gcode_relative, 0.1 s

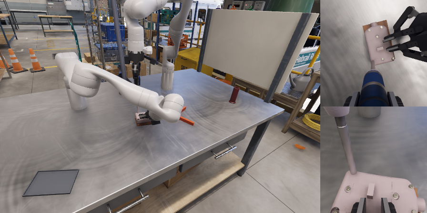R 419 -35 61, -79 10 -61, 13 99 1, 19. L 341 -61 240, 1 0 -100, 87 -50 1, 33. Camera 1053 -381 554, -71 47 -52, 52 85 6

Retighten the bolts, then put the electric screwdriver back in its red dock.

T2 G91 G1 X-0.7 Y0.6 Z-1.0 A0.0 B0.0 C0.0 S20.1
